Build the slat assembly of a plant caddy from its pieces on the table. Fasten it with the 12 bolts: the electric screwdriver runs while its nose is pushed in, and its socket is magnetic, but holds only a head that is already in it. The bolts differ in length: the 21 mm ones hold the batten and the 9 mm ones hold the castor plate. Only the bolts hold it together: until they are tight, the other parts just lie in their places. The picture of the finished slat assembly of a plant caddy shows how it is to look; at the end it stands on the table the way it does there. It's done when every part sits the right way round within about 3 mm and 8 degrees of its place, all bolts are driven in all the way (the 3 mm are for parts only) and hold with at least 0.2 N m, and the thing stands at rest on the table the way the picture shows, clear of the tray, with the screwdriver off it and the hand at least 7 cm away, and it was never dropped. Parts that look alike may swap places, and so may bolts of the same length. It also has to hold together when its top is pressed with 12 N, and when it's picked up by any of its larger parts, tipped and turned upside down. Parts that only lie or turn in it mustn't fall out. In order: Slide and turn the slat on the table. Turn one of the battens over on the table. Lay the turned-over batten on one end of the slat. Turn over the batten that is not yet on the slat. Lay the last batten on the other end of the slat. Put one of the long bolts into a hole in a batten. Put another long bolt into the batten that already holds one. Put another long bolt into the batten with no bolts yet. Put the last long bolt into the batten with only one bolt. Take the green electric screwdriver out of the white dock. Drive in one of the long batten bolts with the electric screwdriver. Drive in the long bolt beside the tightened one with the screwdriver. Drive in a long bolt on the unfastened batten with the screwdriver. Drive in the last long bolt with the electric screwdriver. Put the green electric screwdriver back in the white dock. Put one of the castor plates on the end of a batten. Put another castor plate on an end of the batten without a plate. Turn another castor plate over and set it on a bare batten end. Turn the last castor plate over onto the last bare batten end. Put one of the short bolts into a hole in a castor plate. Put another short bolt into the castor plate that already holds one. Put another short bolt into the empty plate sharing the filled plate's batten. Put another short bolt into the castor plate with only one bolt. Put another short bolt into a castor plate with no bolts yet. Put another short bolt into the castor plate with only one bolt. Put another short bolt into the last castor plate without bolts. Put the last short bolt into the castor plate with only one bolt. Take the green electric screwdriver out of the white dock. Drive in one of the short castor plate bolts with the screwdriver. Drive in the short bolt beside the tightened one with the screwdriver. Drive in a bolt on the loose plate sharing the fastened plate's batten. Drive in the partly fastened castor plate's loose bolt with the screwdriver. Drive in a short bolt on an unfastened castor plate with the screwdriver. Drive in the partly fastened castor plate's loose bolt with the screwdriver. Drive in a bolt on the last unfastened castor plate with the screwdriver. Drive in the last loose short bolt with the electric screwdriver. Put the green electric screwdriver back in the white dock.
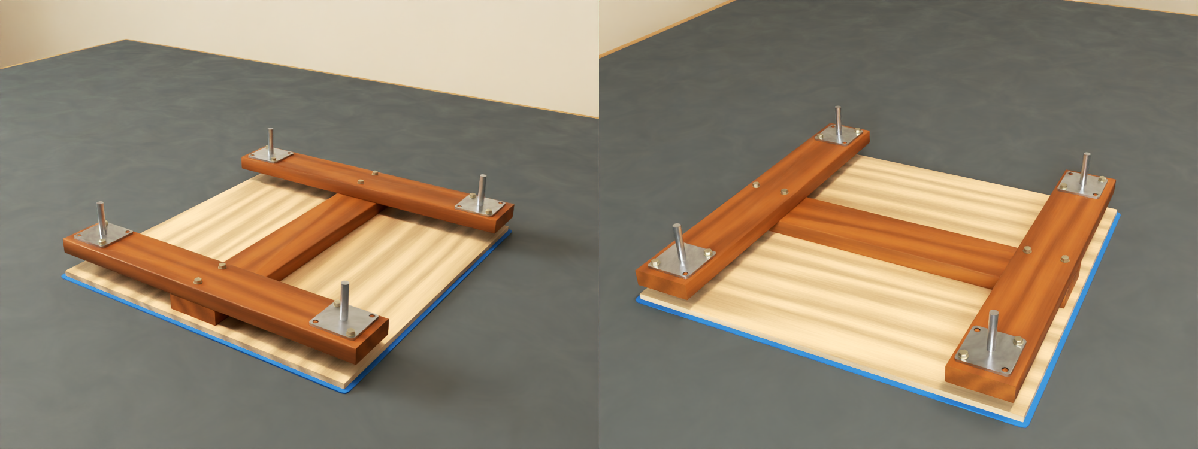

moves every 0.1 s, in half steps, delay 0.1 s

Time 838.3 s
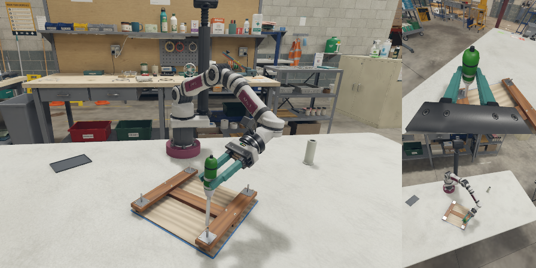C521 R508582381425539447441497581031

R558490582502514508500
R557492586501516504500
R555492587500516502500
R553490587498520500500
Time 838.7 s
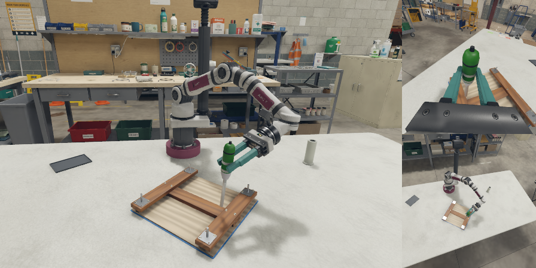C521 R519580397419537454449495586031

R549490586497522496500
R544494585497522495500
R539498578497520495500
R529506561497518495500
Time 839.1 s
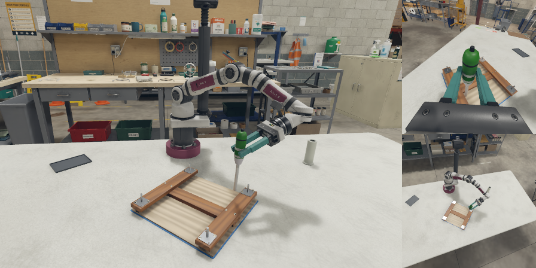C521 R529578415414538465461498592031

R519510543499514494500
R511510524
R504510511
R501506504500502500500
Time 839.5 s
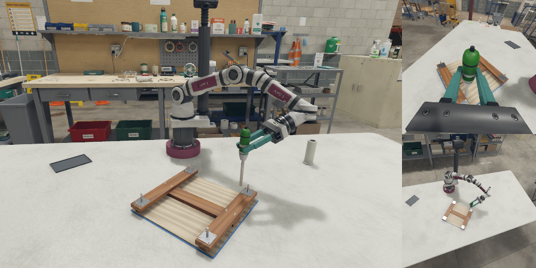C521 R533580423413541471469500595031

hold
hold
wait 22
R502500502
R504504501
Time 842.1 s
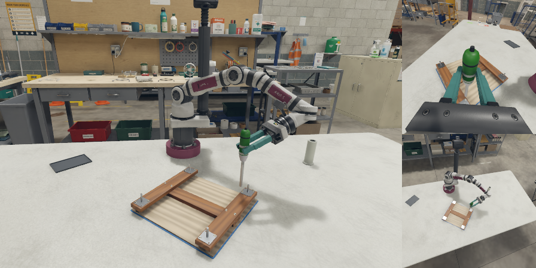C521 R533581423413541472469500595031

R506510501
R509514502
R509516502
R507514503
